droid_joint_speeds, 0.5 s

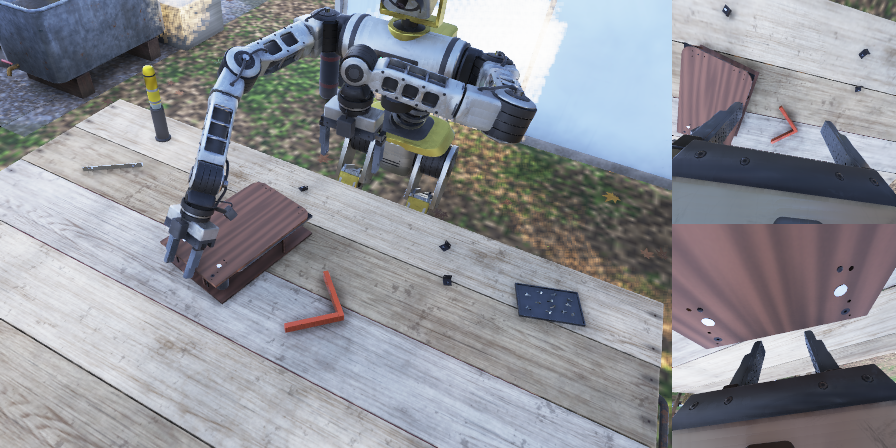R joints 91 16 -123 45 -89 45 50, 696 -221 82, 49 -11 -86, 21 98 0, 56. L joints 103 20 -83 97 -76 100 -101, 403 33 286, 0 0 -100, 0 100 0, 110. Torso joints 379. Base. Camera 1190 372 921, -65 -30 -70, -46 88 6

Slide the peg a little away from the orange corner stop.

[0.14, 0.18, -0.08, 0.55, -0.31, 0.00, 0.46, 0.49, 0.01, 0.00, 0.01, 0.00, 0.01, 0.01, 0.00, 0.00, -0.004, 0.001, 0.000, 0.000]
